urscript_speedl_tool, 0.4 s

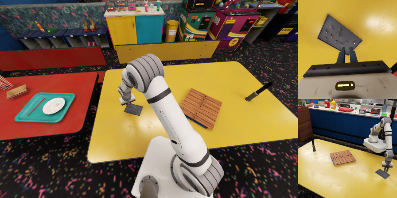R -168 721 443, -4 100 8, -90 0 -43, 13. Base. Head 22 55. Camera 785, 0 82 57, 100 0 0

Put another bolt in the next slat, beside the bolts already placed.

speedl(in_tool([0.024, -0.001, 0.057, 0.00, 0.00, -0.02]), a=5)
rq_move(229)
set_base([0.000, 0.000, 0.000])
set_head([0.00, 0.00])
